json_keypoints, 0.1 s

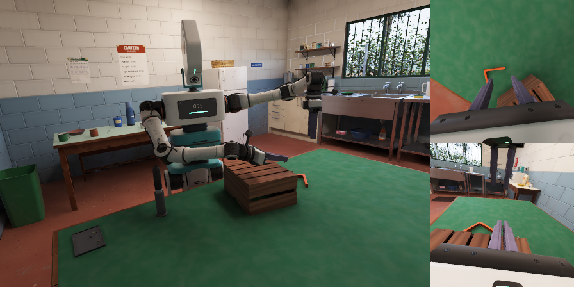R 488 289 187, 1 96 -28, 100 -1 -1, 6. L 460 460 268, 0 0 -100, 86 -50 0, 53. Base. Camera 1371 -314 555, -92 30 -26, 32 95 -5
{"right": {"points": [487.5, 173.7, 220.5, 475.2, 289.0, 186.9, 501.3, 288.7, 186.7]}, "left": {"points": [459.5, 460.1, 388.3, 490.9, 441.9, 268.4, 428.1, 478.4, 268.3]}, "base": [0.0, 0.0, 0.000]}

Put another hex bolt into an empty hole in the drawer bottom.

{"right": {"points": [486.2, 173.9, 203.4, 477.1, 289.2, 169.9, 497.2, 289.0, 169.8]}, "left": {"points": [459.3, 460.2, 388.6, 490.8, 442.0, 268.6, 427.9, 478.4, 268.6]}}
